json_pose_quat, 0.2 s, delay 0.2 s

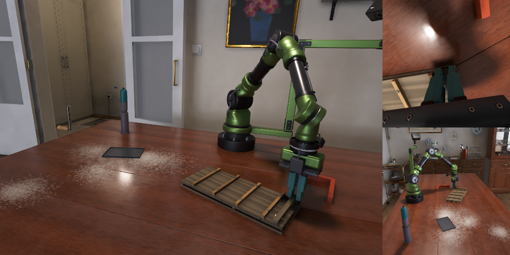R 410 218 35, 0 0 -100, 37 93 0, 11. Camera 1030 119 371, -91 -30 -27, -32 95 3
{"arm": {"position": [0.410, 0.218, 0.035], "rotation": [0.002, 0.188, 0.982, -0.002], "gripper": 0.011}}

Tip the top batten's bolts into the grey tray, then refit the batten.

{"arm": {"position": [0.411, 0.214, 0.057], "rotation": [0.001, 0.192, 0.981, -0.002], "gripper": 0.009}}
